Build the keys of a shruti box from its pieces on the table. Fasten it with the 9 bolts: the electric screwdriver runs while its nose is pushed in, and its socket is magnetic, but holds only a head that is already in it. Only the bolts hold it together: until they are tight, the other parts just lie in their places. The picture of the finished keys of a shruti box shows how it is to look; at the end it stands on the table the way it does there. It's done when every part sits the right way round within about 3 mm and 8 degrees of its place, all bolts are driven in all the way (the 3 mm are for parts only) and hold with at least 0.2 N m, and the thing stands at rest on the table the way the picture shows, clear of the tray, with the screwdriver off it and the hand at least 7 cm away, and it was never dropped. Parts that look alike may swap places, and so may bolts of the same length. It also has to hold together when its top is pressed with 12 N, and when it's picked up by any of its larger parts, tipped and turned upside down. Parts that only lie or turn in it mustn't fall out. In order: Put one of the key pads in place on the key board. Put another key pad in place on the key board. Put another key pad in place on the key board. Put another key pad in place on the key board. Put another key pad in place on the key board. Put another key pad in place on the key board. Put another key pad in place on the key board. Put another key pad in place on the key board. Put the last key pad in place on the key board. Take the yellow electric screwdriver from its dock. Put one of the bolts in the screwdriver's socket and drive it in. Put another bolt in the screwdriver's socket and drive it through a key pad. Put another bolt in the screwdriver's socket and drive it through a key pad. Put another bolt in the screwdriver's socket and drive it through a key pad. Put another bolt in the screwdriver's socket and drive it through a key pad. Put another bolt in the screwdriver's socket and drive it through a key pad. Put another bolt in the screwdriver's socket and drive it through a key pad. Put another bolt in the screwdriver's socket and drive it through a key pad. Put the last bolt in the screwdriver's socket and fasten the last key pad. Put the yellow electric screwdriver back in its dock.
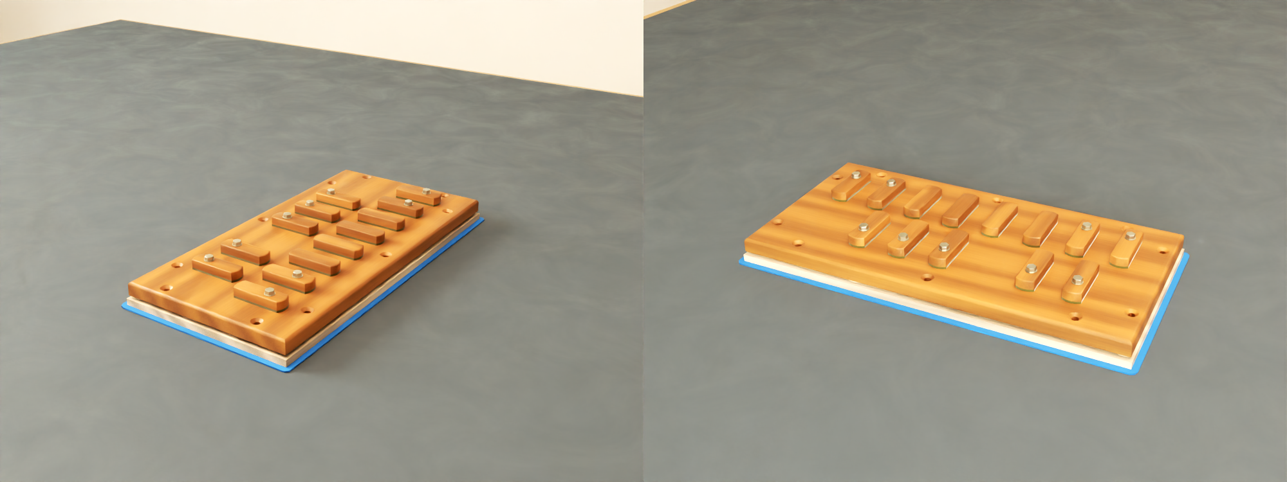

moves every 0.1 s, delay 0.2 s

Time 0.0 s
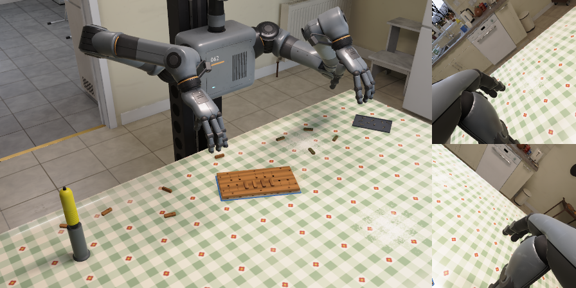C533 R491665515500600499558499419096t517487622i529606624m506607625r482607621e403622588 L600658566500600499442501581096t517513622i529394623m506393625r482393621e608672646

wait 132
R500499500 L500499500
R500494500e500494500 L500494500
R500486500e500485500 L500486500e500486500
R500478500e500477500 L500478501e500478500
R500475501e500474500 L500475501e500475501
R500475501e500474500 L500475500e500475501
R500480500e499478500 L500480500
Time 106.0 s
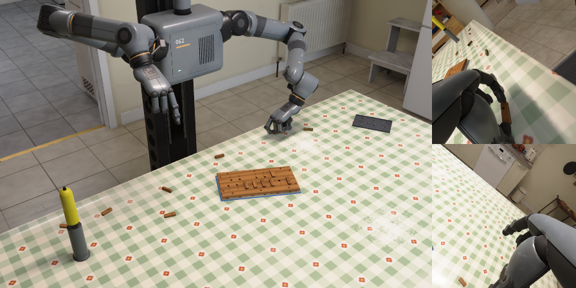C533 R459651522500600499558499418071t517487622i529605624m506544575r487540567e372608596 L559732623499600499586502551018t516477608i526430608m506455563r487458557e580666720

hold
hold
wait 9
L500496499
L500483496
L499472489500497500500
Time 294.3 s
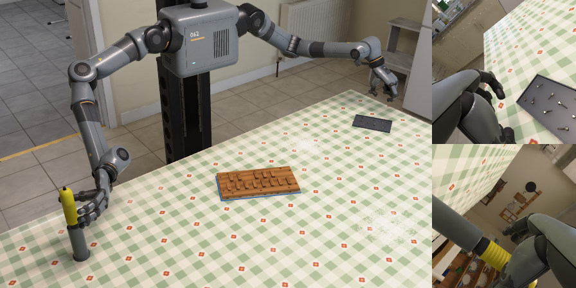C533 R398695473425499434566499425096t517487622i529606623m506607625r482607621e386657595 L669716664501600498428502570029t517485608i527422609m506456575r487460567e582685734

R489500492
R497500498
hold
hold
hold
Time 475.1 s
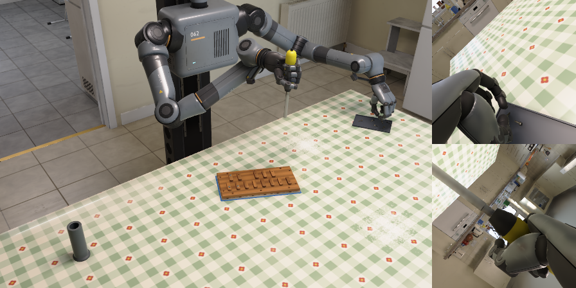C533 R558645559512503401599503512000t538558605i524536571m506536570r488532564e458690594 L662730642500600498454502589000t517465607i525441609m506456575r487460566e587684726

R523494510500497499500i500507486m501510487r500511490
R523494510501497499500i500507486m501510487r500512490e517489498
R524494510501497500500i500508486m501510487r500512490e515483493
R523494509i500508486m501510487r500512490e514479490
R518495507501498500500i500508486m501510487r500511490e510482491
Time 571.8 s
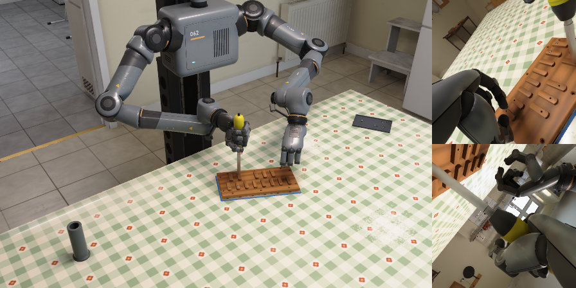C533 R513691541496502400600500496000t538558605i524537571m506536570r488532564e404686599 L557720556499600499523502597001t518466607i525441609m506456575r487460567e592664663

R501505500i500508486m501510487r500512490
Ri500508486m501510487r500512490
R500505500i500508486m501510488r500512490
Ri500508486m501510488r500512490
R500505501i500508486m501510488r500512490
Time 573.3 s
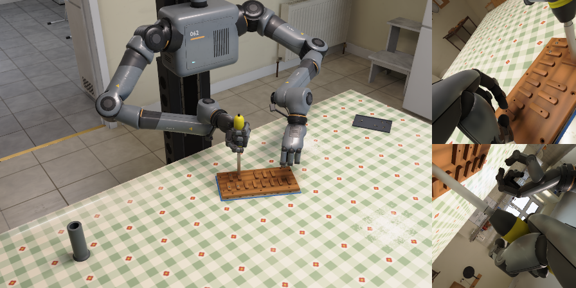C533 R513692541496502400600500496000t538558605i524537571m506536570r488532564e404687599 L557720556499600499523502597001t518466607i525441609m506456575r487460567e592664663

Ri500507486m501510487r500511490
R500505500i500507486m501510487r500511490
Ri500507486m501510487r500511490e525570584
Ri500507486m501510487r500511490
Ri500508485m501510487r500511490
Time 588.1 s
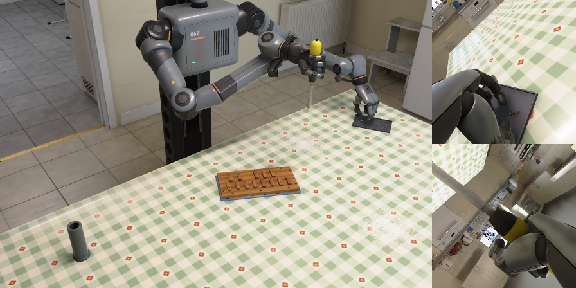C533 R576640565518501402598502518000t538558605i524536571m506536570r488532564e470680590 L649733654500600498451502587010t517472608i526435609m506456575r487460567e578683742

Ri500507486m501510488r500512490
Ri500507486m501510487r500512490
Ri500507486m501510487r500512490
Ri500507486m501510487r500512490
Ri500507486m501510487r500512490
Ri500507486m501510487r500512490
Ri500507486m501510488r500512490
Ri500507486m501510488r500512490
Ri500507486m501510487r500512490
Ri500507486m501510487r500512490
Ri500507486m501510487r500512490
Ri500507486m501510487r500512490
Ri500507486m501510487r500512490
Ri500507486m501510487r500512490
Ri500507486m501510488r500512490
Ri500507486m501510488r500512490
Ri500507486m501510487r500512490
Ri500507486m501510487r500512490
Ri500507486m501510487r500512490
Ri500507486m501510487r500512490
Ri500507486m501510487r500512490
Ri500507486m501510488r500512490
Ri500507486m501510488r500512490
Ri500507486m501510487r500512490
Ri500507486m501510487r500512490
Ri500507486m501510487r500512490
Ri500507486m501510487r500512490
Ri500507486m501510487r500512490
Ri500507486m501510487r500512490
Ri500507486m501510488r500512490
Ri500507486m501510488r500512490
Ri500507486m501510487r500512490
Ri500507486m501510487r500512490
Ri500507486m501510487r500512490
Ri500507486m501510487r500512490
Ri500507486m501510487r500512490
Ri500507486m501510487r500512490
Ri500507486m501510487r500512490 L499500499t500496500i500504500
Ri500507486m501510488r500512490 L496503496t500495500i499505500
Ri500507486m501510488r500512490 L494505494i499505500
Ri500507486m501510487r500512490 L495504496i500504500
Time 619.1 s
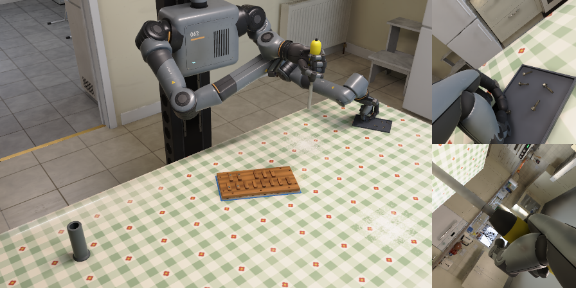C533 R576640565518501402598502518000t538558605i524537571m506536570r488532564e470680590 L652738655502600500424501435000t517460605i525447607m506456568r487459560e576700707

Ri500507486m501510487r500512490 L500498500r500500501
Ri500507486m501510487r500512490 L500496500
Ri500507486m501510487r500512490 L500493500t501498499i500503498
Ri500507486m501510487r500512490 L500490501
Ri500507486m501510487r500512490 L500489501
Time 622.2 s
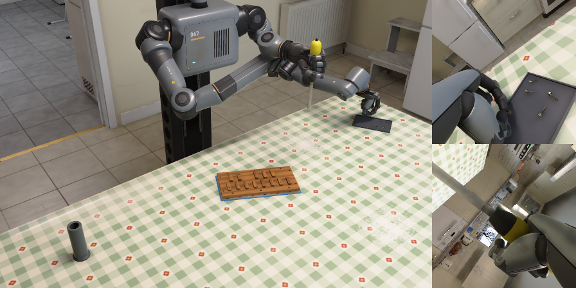C533 R576640565518501402598502518000t538558605i524536571m506536570r488532564e470680590 L652731655501600500424501435000t518459607i524448608m506456568r487459561e577699706

Ri500507486m501510487r500512490 Lt501498499
Ri500507486m501510487r500512490
Ri500507486m501510487r500512490
Ri500507486m501510488r500512490
Ri500508486m501510488r500512490
Ri500507486m501510487r500512490
Ri500507486m501510487r500512490
Ri500507486m501510487r500512490
Ri500507486m501510487r500512490
Ri500507486m501510487r500512490
Ri500508486m501510487r500512490
Ri500508486m501510487r500512490
Ri500507486m501510487r500512490
Ri500507486m501510487r500512490
Ri500507486m501510487r500512490
Ri500507486m501510487r500512490
Ri500507486m501510487r500512490
Ri500508486m501510487r500512490 L500497500500507500500
Ri500508486m501510487r500512490 L500493500500516500500
Ri500507486m501510487r500512490 L500489501500524500500
Ri500507486m501510487r500512490 L500487501500529500500e501493532
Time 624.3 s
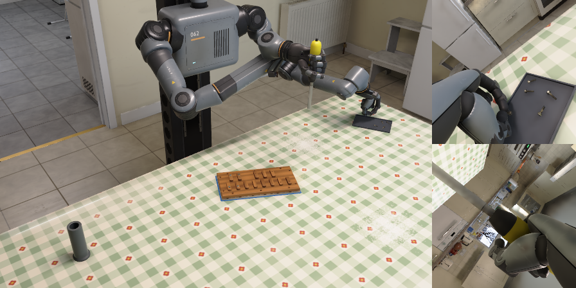C533 R576640565518501402598502518000t538558605i524537571m506536570r488532564e470680590 L652730655501600500417501444000t518459607i524448608m506456568r487459561e577699709

Ri500507486m501510487r500512490 L500487500500531500500
Ri500507486m501510488r500512490 L500487500499531500500t501498500
Ri500507486m501510488r500512490 L499487500499531500500
Ri500507486m501510487r500512490 L499486501500531500500
Ri500507486m501510487r500512490 L500486501500531500500i500504497
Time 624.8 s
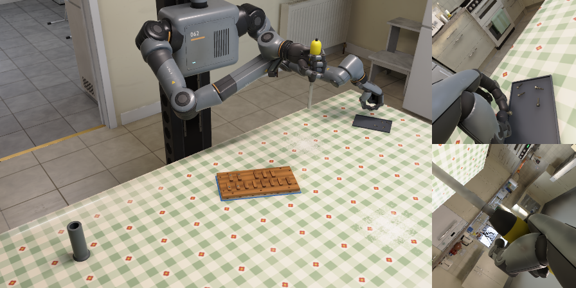C533 R576640565518501402598502518000t538558605i524536571m506536570r488532564e470680590 L653723656501600500400501497000t518459607i524448608m506456568r487459561e577695725

Ri500507486m502510487r500512490 L500486499499531500500e504484523
Ri500508486m502510487r500512490 L498485497499531500500
Ri500508486m502510487r500512490 L494485494499530500500
Ri500507486m502510487r500512490 L484484484500523501500
Ri500507486m502510487r500512490 L474484473500514501500
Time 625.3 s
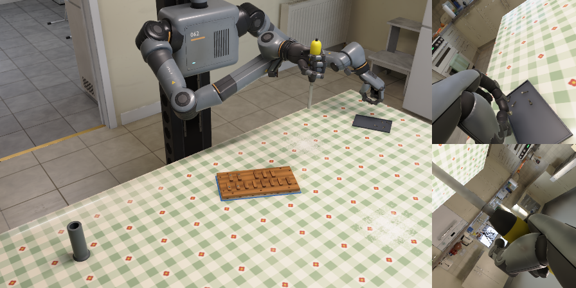C533 R576640565518501402598502518000t538558605i524537571m506536570r488532564e470680590 L653715654502600499415502552000t518459607i524448608m506456568r487459561e579687737

Ri500507486m502510487r500512490 L468486465499507503500
Ri500507486m502510487r500512490 L465488463497502507500
Ri500508486m502510487r500512490 L465491465495500513500
Ri500508486m502510487r500512490 L466493467493501520500
Ri500507486m502510487r500512490 L469496468491501525500
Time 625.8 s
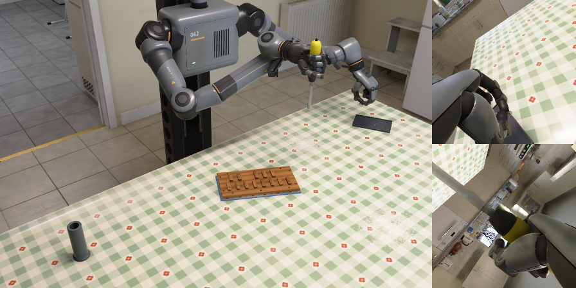C533 R576640565518501402598502518000t538558605i524536571m506536570r488532564e470680590 L636709637491599495423496563000t518459607i524448608m506456568r487459561e583688729

Ri500507486m502510487r500512490 L472498470490501528500
Ri500507486m502510487r500512490 L473500471490501530500
Ri500507486m502510487r500512490 L473501472490501530500
Ri500507486m502510487r500512490 L472502472490501530500
Ri500508486m502510488r500512490 L472502472490501530500
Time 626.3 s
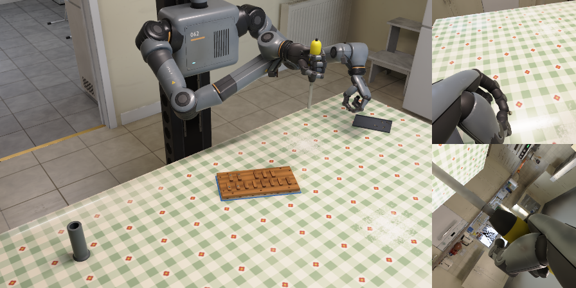C533 R576640565518501402598502518000t538558605i524536571m506536570r488532564e470680590 L618708620443580480433469568000t518459607i524448608m506456568r487459561e583693715

Ri500508486m502510488r500512490 L472502472490501530500
Ri500507486m502510487r500512490 L472503472490501529500
Ri500507486m502510487r500512490 L472503471491501529500
Ri500507486m502510487r500512490 L471503471491501529500
Ri500507486m502510487r500512490 L469504471491501529500
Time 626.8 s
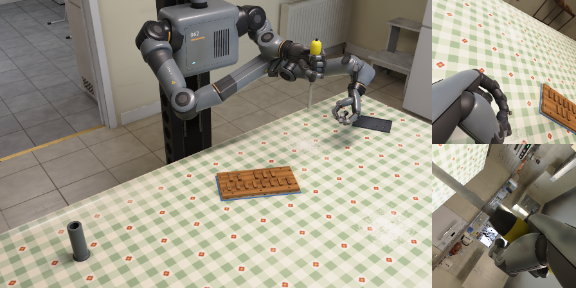C533 R576640565518501402598502518000t538558605i524536571m506536570r488532564e470680590 L601708604410533471458451577000t518459607i524448608m506456568r487459561e577700701

Ri500507486m502510487r500512490 L467505470491501529500
Ri500507486m502510487r500512490 L466506470493501526500
Ri500508486m502510487r500512490 L466505471494500520500
Ri500508486m502510487r500512490 L468505475496500513500
Ri500507486m502510487r500512490 L469505480498500506500
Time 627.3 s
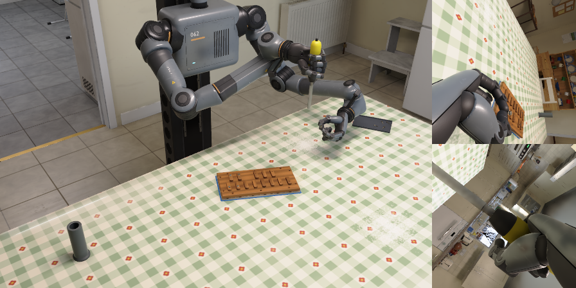C533 R576640565518501402598502518000t538558605i524536571m506536570r488532564e470680590 L583708587406482472485449585000t518459607i524448608m506456568r487459561e566706688

Ri500507486m502510487r500512490 L472505484500500502500
Ri500507486m502510487r500512491 L476505486e492502498
Ri500507486m502510487r500512491 L485503491
Ri500507486m502510487r500512490 L494502497
Ri500507486m502510487r500511490
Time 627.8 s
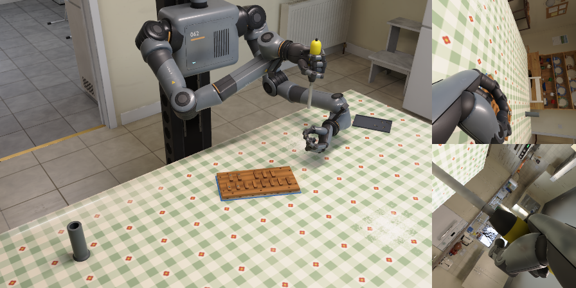C533 R576640565518501402598502518000t538558605i524536571m506536570r488532564e470680590 L570710579407476473489449585000t518459607i524448608m506456568r487459561e560707685

Ri500507486m502510487r500511490
Ri500507486m502510487r500511490 L500499500
Ri500507486m502510487r500512490
Ri500507486m502510487r500512490
Ri500507486m502510487r500512490
Ri500507486m502510487r500511490
Ri500507486m502510487r500511490
Ri500508486m502510487r500512490
Ri500508486m502510487r500512490
Ri500507486m502510487r500512490
Ri500507486m502510487r500512490
Ri500507486m502510488r500512490
Ri500507486m502510488r500512490
Ri500507486m502510487r500512490
Ri500507486m502510487r500512490
Ri500508486m502510487r500512490
Ri500508486m502510487r500512490
Ri500507486m502510487r500512490
Ri500507486m502510487r500512490
Ri500507486m502510487r500512490
Ri500507486m502510487r500512490
Ri500508486m502510487r500512490
Ri500508486m502510487r500512490
Ri500507486m502510487r500512490
Ri500507486m502510487r500512490
Ri500507486m502510487r500512490
Ri500507486m502510487r500512490
Ri500508486m502510487r500512490
Ri500508486m502510487r500512490
R499502499501499500500i500507486m502510487r500512490
R497512496502496498500i500507486m502510487r500512490
R495523494504493496500i500507486m502510487r500512490
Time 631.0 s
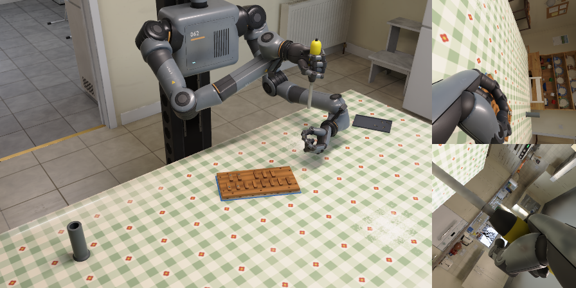C533 R576640565519501402598502519000t538558605i524537571m506536570r488532564e470680590 L569711579407476473488449585000t518459607i524448608m506456568r487459561e559707685

R494530492505491496500i500507486m502510488r500512490
R493532491505490496500i500507486m502510488r500512490
R494533491505490496500i500507486m502510487r500512490
R495531492505491496500i500507486m502510487r500512490
R496525493504494497500i500507486m502510487r500512490
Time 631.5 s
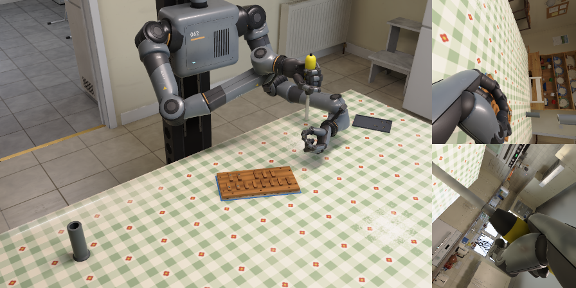C533 R574655561533506406594494532000t538558605i524536571m506536570r488532564e455689592 L569711578407476473488449585000t518459607i524448608m506456568r487459561e559707685

R498519495503496498500i500508486m502510487r500512490
R499513498i500508486m502510487r500512490
R500508500i500507486m502510487r500512490
R500503501i500507486m502510487r500512490
Ri500507486m502510487r500512490
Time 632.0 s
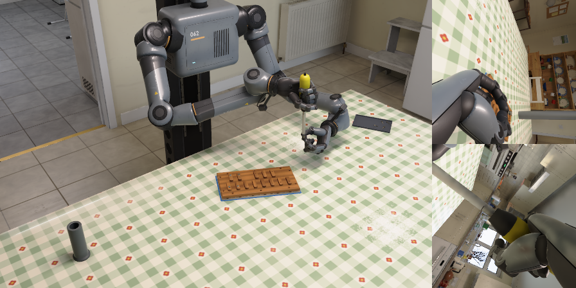C533 R573666559541509409591488540000t538558605i524537571m506536570r488532564e449694595 L569711578407476473488449585000t518459607i524448608m506456568r487459561e559707685

Ri500507486m502510487r500512490
Ri500508486m502510487r500512490
Ri500508486m502510487r500512490
Ri500507486m502510487r500512490
Ri500507486m502510487r500512490
Ri500507486m502510487r500512490
Ri500507486m502510487r500512490
Ri500508486m502510487r500512490
Ri500508486m502510487r500512490
Ri500507486m502510487r500512490
Ri500507486m502510487r500512490
Ri500507486m502510487r500512490
Ri500507486m502510487r500512490
Ri500508486m502510487r500512490
Ri500508486m502510487r500512490
R500499500i500507486m502510488r500512490
R501500499i500507486m502510488r500512490
Ri500507486m502510487r500512490
R500500500i500507486m502510487r500512490
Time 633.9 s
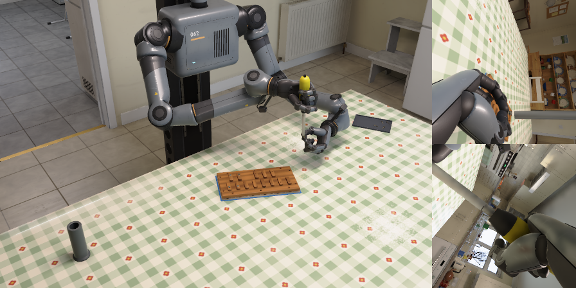C533 R573667559541509409591488540000t538558605i524536571m506536570r488532564e450694595 L569711579407476473488449585000t518459607i524448608m506456568r487459561e559707685

R500500500i500507486m502510487r500512490
Ri500508486m502510487r500512490
Ri500508486m502510487r500512490
Ri500507486m502510487r500512490
Ri500507486m502510487r500512490
Ri500507486m502510487r500512490
Ri500507486m502510487r500512490
Ri500508486m502510487r500512490
Ri500508486m502510487r500512490
Ri500507486m502510487r500512490
Ri500507486m502510487r500512490
Ri500507486m502510487r500512490
Ri500508486m502510487r500512490
Ri500508486m502510487r500512490
Ri500507486m502510487r500512490
Ri500507486m502510487r500512490
Ri500507486m502510487r500512490
Ri500507486m502510487r500512490
R500500500i500508486m502510487r500512490
R499501500i500508486m502510487r500512490
R499501500i500507486m502510488r500512490
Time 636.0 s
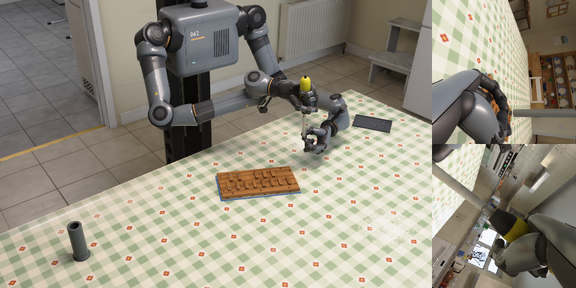C533 R574667558541509409591488540000t538558605i524536571m506536570r488532564e450694595 L569711579407476473488449585000t518459607i524448608m506456568r487459561e559707685

R499501500i500507486m502510488r500512490
Ri500507486m502510487r500512490
R500500501i500507486m502510487r500512490
Ri500507486m502510487r500512490
R501500502i500508486m502510487r500512490
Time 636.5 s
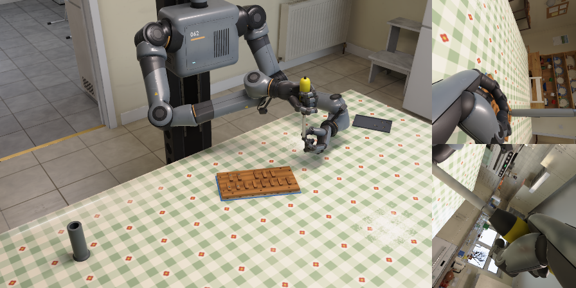C533 R573668558541509409591488540000t538558605i524536571m506536570r488532564e449694595 L569711579407476473488449585000t518459607i524448608m506456568r487459561e559707685

Ri500508486m502510487r500512490
Ri500507486m502510487r500512490
R501499501500500501500i500507486m502510487r500512490
R503499502499500502500i500507486m502510487r500512490
R506499504497500504500i500507486m502510487r500512490
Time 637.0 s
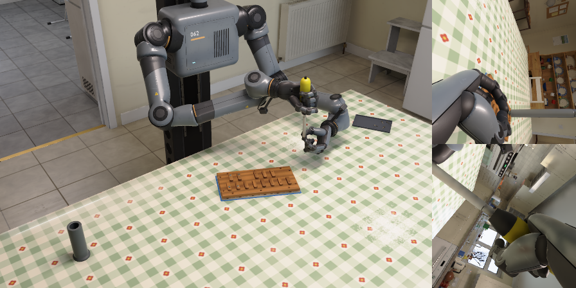C533 R574668559541509409591488540000t538558605i524536571m506536570r488532564e450694595 L569711579407476473488449585000t518459607i524448608m506456568r487459561e559707685

R509498506496500507500i500507486m502510487r500512490
R510498507496500508500i500508486m502510487r500512490
R510499507496500508500i500508486m502510487r500512490
R510499507496499508500i500507486m502510487r500512490
R510499507495499508500i500507486m502510487r500512490
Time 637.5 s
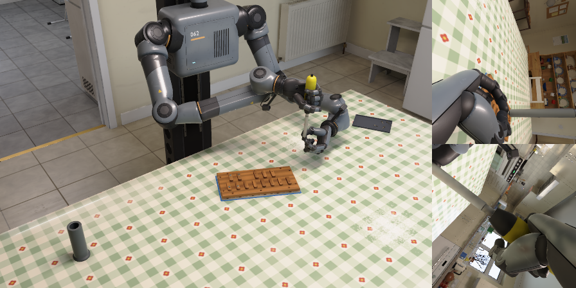C533 R579668561540507409592502540000t538558605i524537571m506536570r488532564e455689592 L569711579407476473488449585000t518459607i524448608m506456568r487459561e559707685

R510500506495500508500i500507486m502510487r500512490
R509501506496500508500i500507486m502510487r500512490
R506500505497500506500i500508486m502510487r500512490
R502499502i500507486m502510487r500512490
Ri500507486m502510487r500512490
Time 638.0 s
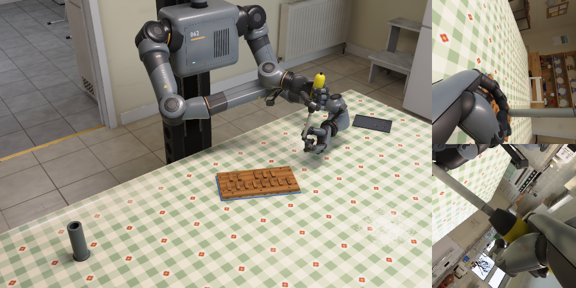C533 R584668565539505408590518539000t538558605i524537571m506536570r488532564e460684589 L569711579407476473488449585000t518459607i524448608m506456568r487459561e559707685

Ri500507486m502510487r500512490
Ri500507486m502510487r500512490
Ri500507486m502510488r500512490
Ri500507486m502510488r500512490
Ri500507486m502510487r500512490
R502499502499500502500i500507486m502510487r500512490
R504500503499500504500i500507486m502510487r500512490
R504500503499499503500i500507486m502510487r500512490
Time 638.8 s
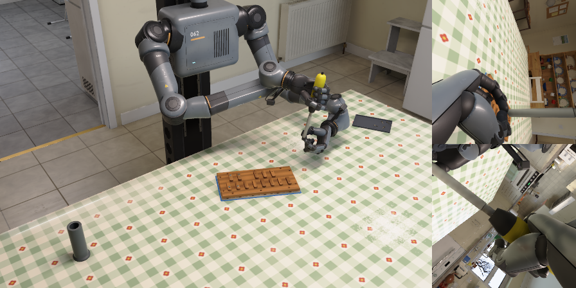C533 R584668565539505408590519539000t538558605i524537571m506536570r488532564e461684589 L569711578407476473488449585000t518459607i524448608m506456568r487459561e559707685

R502500502i500507486m502510487r500512490
R500499501i500507486m502510487r500512490
Ri500507486m502510487r500512490
R500498501i500507486m502510487r500512490
R501498501i500507486m502510487r500512490
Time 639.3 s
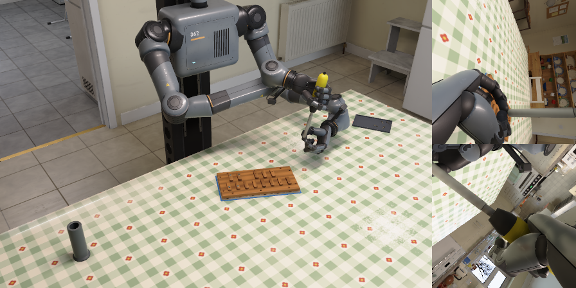C533 R585668565539504408589521539000t538558605i524536571m506536570r488532564e462683589 L569711578407476473488449585000t518459607i524448608m506456568r487459561e559707685

Ri500507486m502510487r500512490
Ri500508486m502510487r500512490
Ri500508486m502510487r500512490
Ri500507486m502510487r500512490
Ri500507486m502510487r500512490
Ri500507486m502510487r500512490
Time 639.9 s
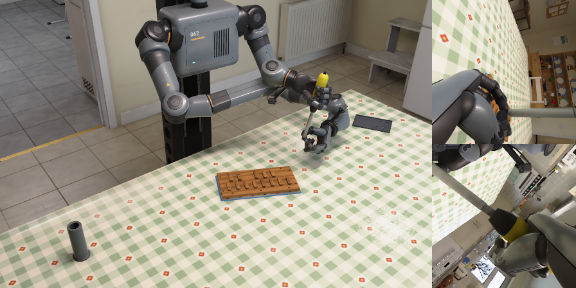C533 R586668566540504408589522540000t538558605i524536571m506536570r488532564e462683589 L569710578407476473488449585000t518459607i524448608m506456568r487459561e560707685

Ri500508486m502510487r500512490
Ri500508486m502510487r500512490
Ri500507486m502510487r500512490
Ri500507486m502510487r500512490
Ri500507486m502510487r500512490
Ri500508486m502510487r500512490
Ri500508486m502510487r500512490
Ri500507486m502510487r500512490
Ri500507486m502510487r500512490
Ri500507486m502510487r500512490 Li500502499
Ri500508486m502510487r500512490 Lt500499500i500501500
R499499500i500508486m502510487r500512490 Lt500501500i500499500
Ri500508486m502510487r500512490 Lt500502500i500498500
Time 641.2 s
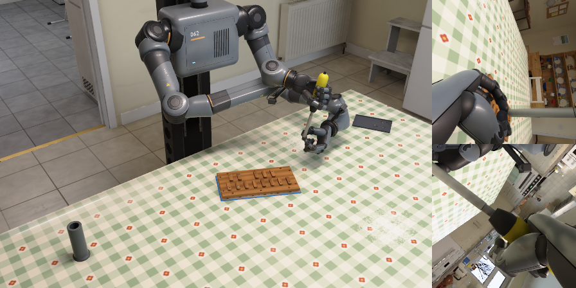C533 R586668566540504408589522540000t538558605i524536571m506536570r488532564e462683589 L569711579407476473488449585000t518459607i524448609m506456568r487459561e560707685

Ri500507486m502510487r500512490 Lt500503500i500497500
Ri500507486m502510487r500512490 Lt500504500i500497500
Ri500507486m502510487r500512490 Lt500505500i501495500m500500502r500500502
Ri500508486m502510487r500512490 Lm500500504r500501504
Ri500508486m502510487r500512490 Lt500503500m500500505r500501504
Ri500507486m502510487r500512490 Lm500500504r500501504
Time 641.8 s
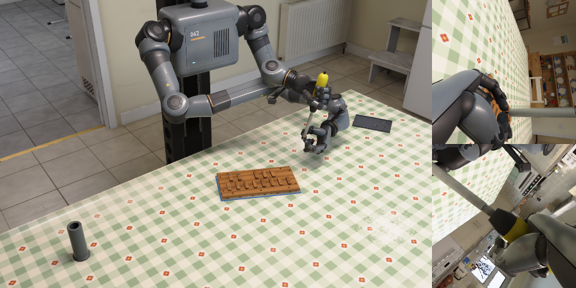C533 R585668566540504408589522539000t538558605i524536571m506536570r488532564e462683589 L569711579407476473488449585000t518464607i525443609m506456569r487459562e559707685

Ri500507486m502510487r500512490
R500498501i500507486m502510487r500512490
R501495501i500508486m502510487r500512490 Lm500500501
R502491501i500508486m502510487r500512490
R499488500501501500500i500507486m502510487r500512490 L504500503
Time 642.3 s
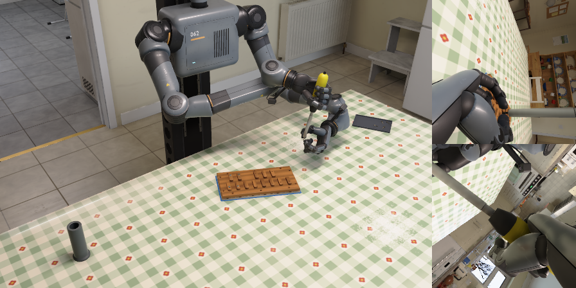C533 R586668566540504408589522540000t538558605i524536571m506536570r488532564e463682589 L569711578407476473488449585000t517466607i525441609m506456574r487460566e559707685

R493485498501503500500i500507486m502510487r500512490 L511500509
R483487494502505498500i500507486m502510487r500512490 L518498516
R468494489502507497500i500507486m502510487r500512490 L523496522
R457500485502509496500i500508486m502510488r500512490e469511498 L526494523501502497500
R453503483502511495500i500508486m502510488r500512490 L526493518502506491500
